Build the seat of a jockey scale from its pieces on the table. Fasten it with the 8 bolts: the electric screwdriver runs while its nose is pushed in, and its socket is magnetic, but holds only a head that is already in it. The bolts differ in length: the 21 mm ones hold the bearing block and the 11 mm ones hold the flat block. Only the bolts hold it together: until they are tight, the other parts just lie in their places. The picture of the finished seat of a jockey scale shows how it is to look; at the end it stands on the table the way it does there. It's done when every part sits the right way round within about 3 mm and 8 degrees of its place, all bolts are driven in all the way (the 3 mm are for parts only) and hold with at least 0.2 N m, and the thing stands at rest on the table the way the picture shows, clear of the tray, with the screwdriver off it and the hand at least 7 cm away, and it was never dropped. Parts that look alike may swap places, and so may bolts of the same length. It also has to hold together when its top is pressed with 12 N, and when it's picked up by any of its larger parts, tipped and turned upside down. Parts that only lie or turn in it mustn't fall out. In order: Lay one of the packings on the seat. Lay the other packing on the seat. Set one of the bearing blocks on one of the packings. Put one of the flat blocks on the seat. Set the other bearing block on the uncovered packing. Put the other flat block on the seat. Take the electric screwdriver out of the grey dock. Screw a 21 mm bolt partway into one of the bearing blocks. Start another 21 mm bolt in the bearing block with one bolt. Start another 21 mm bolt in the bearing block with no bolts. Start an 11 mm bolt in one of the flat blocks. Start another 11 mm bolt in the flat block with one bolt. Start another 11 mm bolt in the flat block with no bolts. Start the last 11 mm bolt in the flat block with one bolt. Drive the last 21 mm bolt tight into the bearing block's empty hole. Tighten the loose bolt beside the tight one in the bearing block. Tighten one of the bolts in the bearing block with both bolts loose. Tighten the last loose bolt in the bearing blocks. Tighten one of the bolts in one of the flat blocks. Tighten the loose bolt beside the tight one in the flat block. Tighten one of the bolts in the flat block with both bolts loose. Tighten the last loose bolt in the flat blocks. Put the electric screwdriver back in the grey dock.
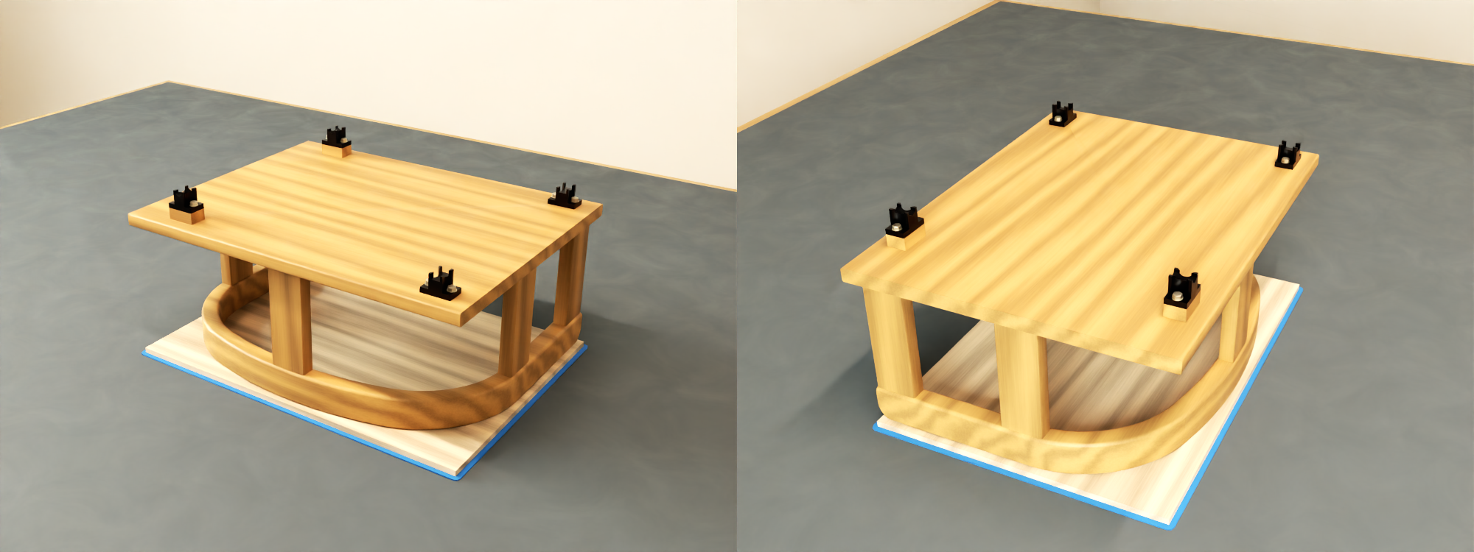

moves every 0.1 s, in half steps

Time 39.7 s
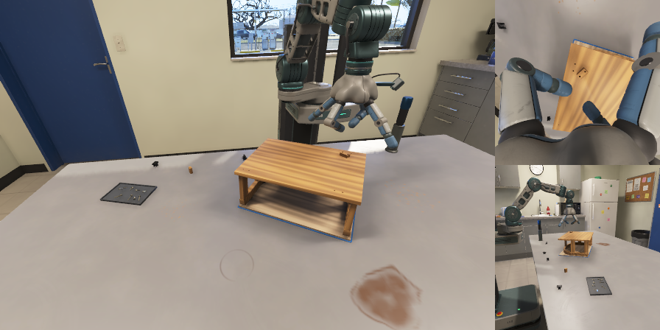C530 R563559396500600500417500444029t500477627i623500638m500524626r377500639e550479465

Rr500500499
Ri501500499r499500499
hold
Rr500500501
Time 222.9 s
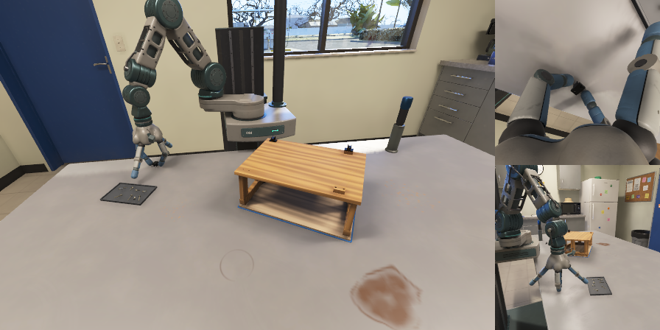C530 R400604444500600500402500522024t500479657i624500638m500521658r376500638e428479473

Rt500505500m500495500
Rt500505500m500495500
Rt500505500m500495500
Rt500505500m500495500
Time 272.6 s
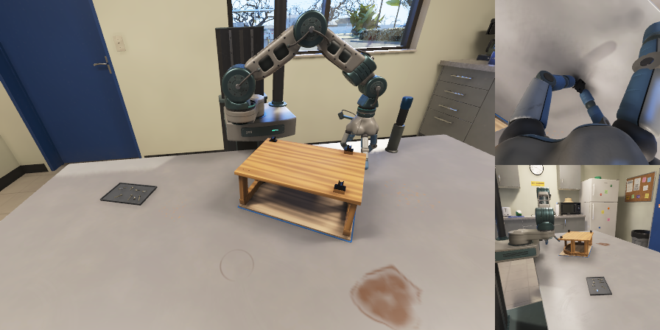C530 R601604447500600500598500482019t500481657i624500638m500519658r376500638e543495450

Rt500505500m500494500
Rt500505500m500494500
Rt500501500m500498499
Rt500503498i498500502m500494497r501500501
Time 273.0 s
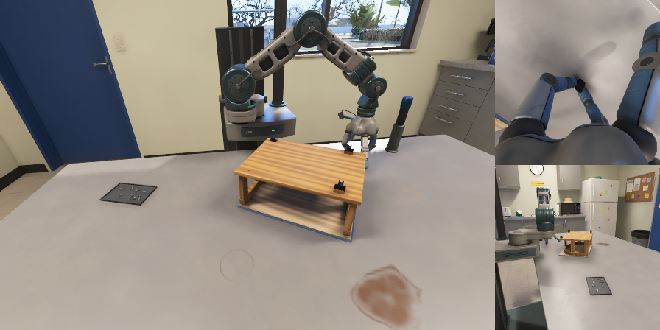C530 R601604447500600500598500482012t500484658i624500638m500515659r376500638e543495450

Ri497500503r503500503
Rt500505498i495500504m500493497r505500504
Ri494500505r505500504
Rt500504499i493500505r504500503
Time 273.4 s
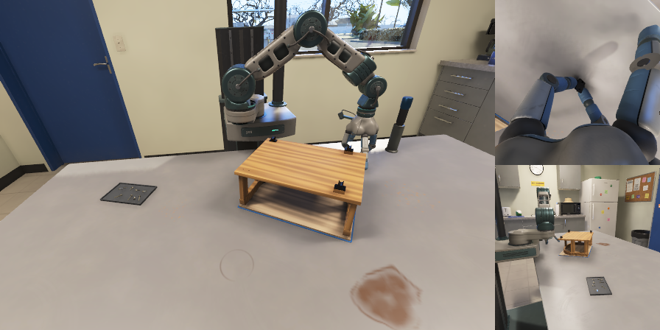C530 R601604447500600500598500482011t500485658i618500643m500515658r381500643e543495450

Rr506500505
Ri495500504r506500505
Rr506500504
Rr501500501
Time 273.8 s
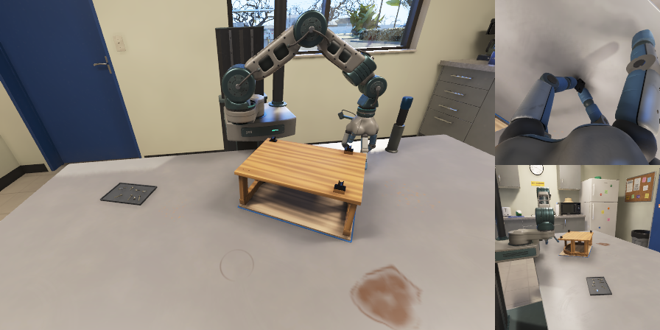C530 R601604447500600500598500482011t500485658i613500647m500515658r387500648e543495450

Ri498500502
R500496500r501500500
R500490500r499500499
R495472497i501500499
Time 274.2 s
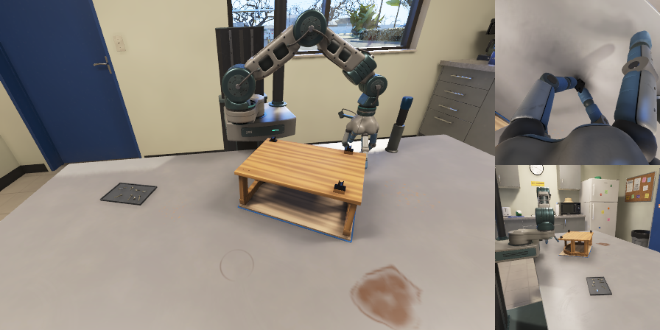C530 R601602447500600500598500482011t500485658i612500648m500515658r387500647e543495450

R487448491496500501500i502500498r501500501
R479428483491502505500
R470416475488504508500i499500501
R465408472486506508500i498500501r500500499
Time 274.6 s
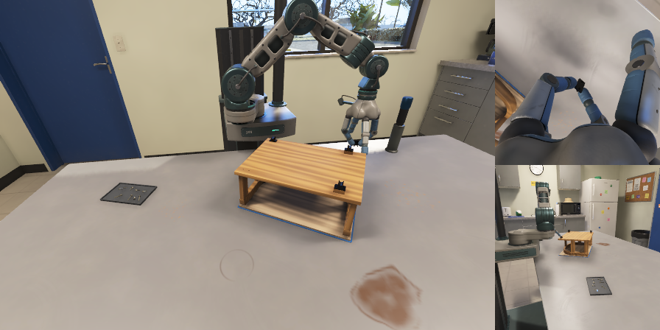C530 R596586443497600493598501480011t500485658i613500647m500515658r388500648e536487451

R461404471484506509500r498500499
R463404471484506509500i499500500r499500499
R465404472482506509500r501500501
R462414469480506510500r501500500
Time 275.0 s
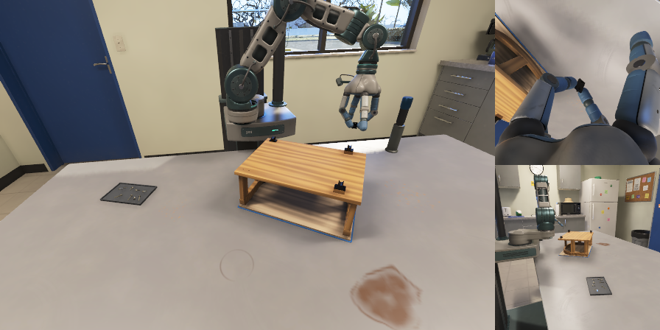C530 R588565436492598481597503476011t500485658i611500648m500515658r387500648e527478453

R455432465478508510500r501500500
R442460454472510512500
R429484445464510514500r501500500
R421500439461510515500e497502513
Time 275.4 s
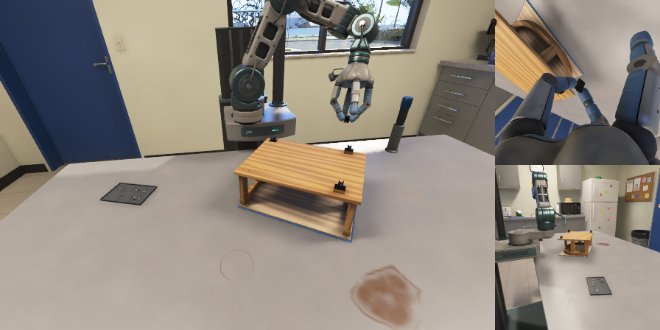C530 R574557425483591462595505468011t500485658i611500648m500515658r389500648e524473455

R419506437461512515500t500504498
R418514435462512512500
R422522436461510511500
R425532439463508510500
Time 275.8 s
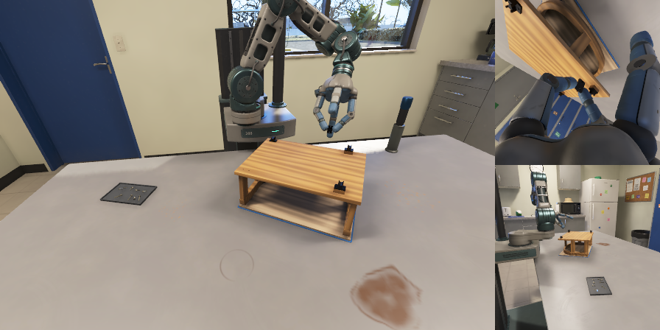C530 R556560411472576441591503460011t500485658i611500648m500515658r389500648e522475456

R431540444465508509500
R447542458473506507500
R471538477485502504500
R490528492
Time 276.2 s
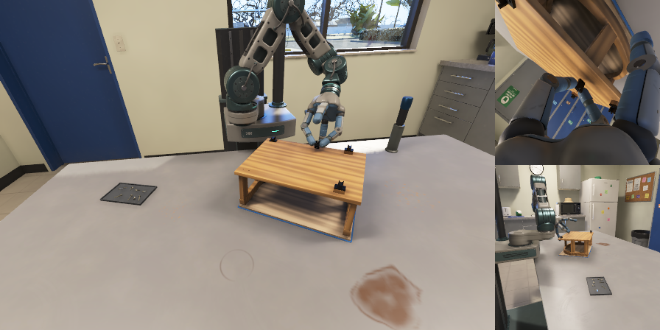C530 R547569403467564431590500456011t500485658i611500648m500515658r389500648e526479458

R499516502
R502508508
R503506510
R502506508
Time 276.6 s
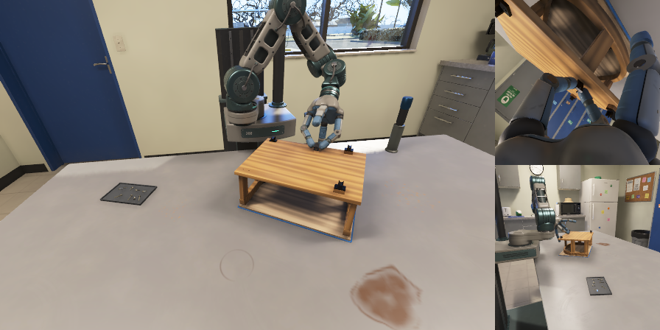C530 R547570405467564431590500457010t500485657i612500648m500515658r389500648e527480459

hold
Rt500502500m500497499
Rt500499500m500501500
Rt500497500m500503500
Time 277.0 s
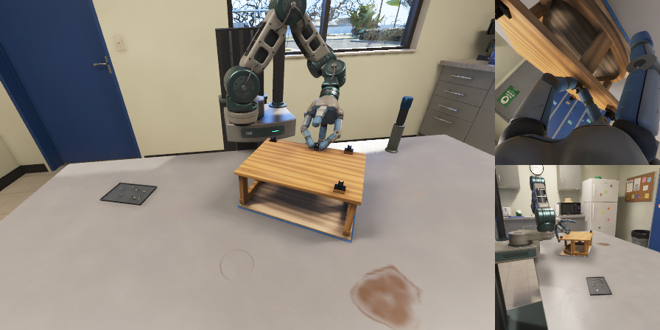C530 R547571405467564431590500457012t500485658i612500648m500516658r389500648e527480459

Rt500495500m500505500
R500500500t500491500i504500497m500509500r496500497
Rt500493500i508500494m500507500r493500495
Rt500496500i508500494r493500495
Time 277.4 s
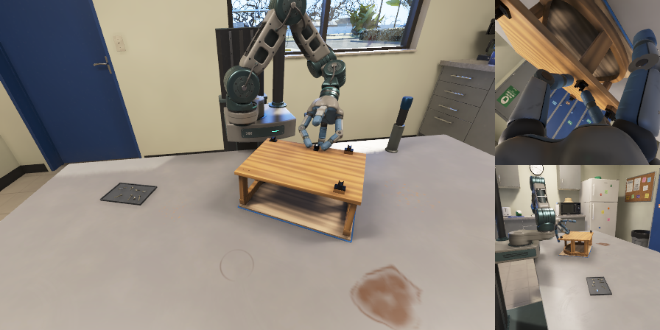C530 R547571405467564431590500457028t500477658i616500644m500523658r385500645e527480459

Ri507500495m500501499r494500496
Ri505500496r496500497
Ri504500497r496500497
Ri503500497r496500497
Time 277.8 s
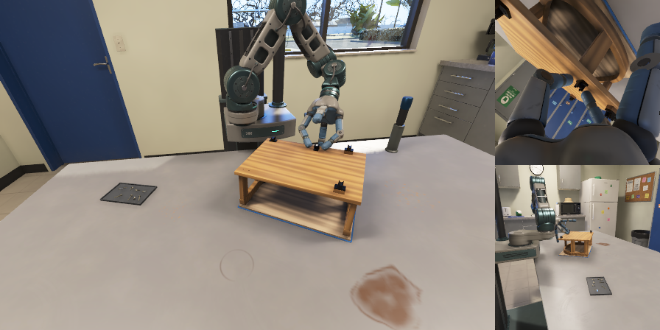C530 R547571405467564431590500457028t500476658i622500639m500523657r380500641e527480459

Rr496500497
hold
hold
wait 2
R500498500
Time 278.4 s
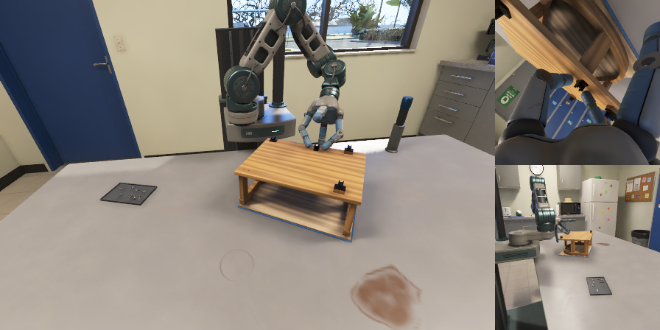C530 R547571405467564431590500457028t500476658i624500638m500523657r376500638e527480459

R501494502
R502486506
R505476511502500499500
R504476507511500495500
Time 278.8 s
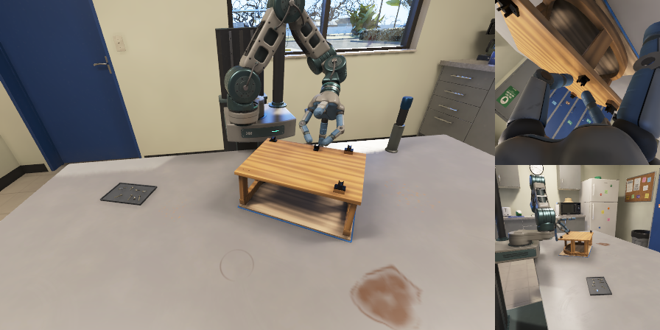C530 R548567406468566432590500457028t500476658i624500638m500523657r376500638e526479459

R499482498522502490500
R495486491529502486500
R495488489535500482500
R495490489536500482500
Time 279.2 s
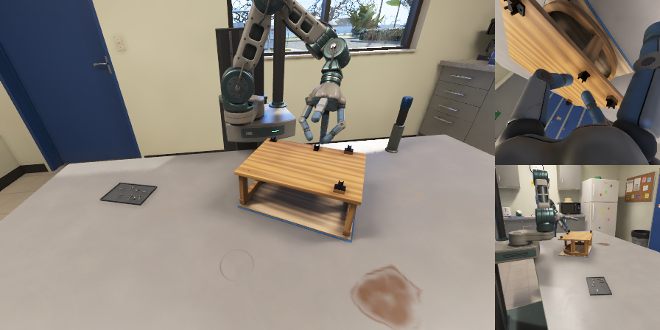C530 R548565405475583449590500456028t500476658i624500638m500523657r376500638e513473453

R495492489536500482500
R495492489536500482500
R494492487536500482500
R494492487536500482500
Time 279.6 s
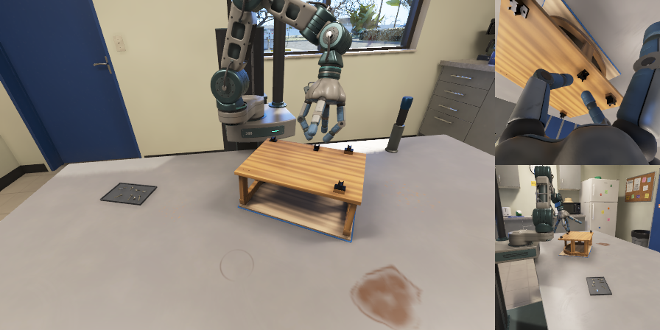C530 R547564403487596473590500456028t500476658i624500638m500523657r376500638e499471449

R494494487536500482500
R492496488535500484500
R493500489531500485500
R496504493522500488500
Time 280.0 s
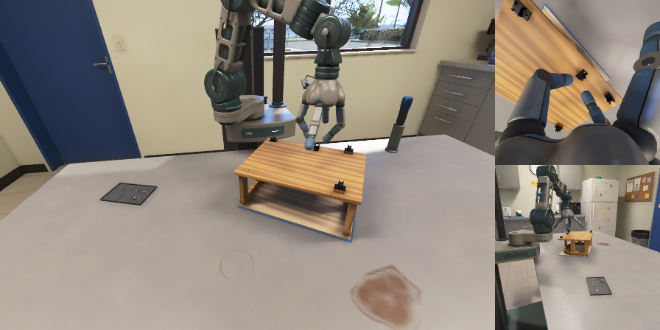C530 R546563402498600496590500456028t500476658i624500638m500523657r376500638e493471444

R499506496512500492500
R500506500
hold
hold
hold
